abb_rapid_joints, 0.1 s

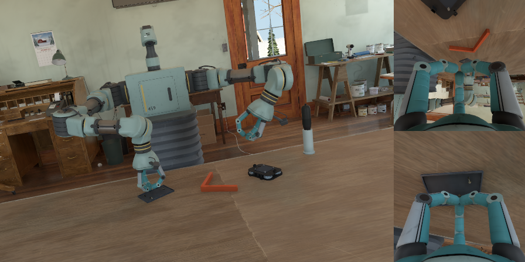R joints 84 25 -97 100 -127 98 -40, 480 -87 783, 0 0 -100, -8 -100 0, 0, tips 0 -8 131, 7 4 131, -7 4 131. L joints 90 56 -89 81 -86 101 8, 503 281 918, -14 -57 -81, 94 18 -30, 7, tips 0 12 133, 10 -5 132, -10 -6 133. Torso joints 282. Base. Camera 1581 8 1247, -97 9 -24, 13 98 -15
T_ROB_R: MoveAbsJ [84.0,25.4,-97.3,100.3,-126.9,97.6,-39.6], vmax, fine, tool0;
T_ROB_R: g_MoveTo 0.2;
T_ROB_R: Set_thumb [0.0,-8.2,131.1];
T_ROB_R: Set_index [7.1,4.2,131.0];
T_ROB_R: Set_middle [-6.7,3.9,130.5];
T_ROB_L: MoveAbsJ [90.2,56.4,-89.2,81.5,-86.1,101.4,8.1], vmax, fine, tool0;
T_ROB_L: g_MoveTo 7.2;
T_ROB_L: Set_thumb [0.0,11.7,132.5];
T_ROB_L: Set_index [9.8,-5.4,132.2];
T_ROB_L: Set_middle [-10.3,-5.7,132.6];
Set_torso [282.0];
Set_base [0.0,0.0,0.0];

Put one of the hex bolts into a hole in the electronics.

T_ROB_R: Set_thumb [0.0,-6.6,130.2];
T_ROB_R: Set_index [4.3,2.3,129.0];
T_ROB_R: Set_middle [-4.7,2.0,129.6];
T_ROB_L: g_MoveTo 8.4;
T_ROB_L: Set_thumb [0.0,12.1,132.5];
T_ROB_L: Set_index [10.0,-5.6,132.4];
T_ROB_L: Set_middle [-10.6,-6.1,132.6];
Set_base [0.1,0.0,0.0];
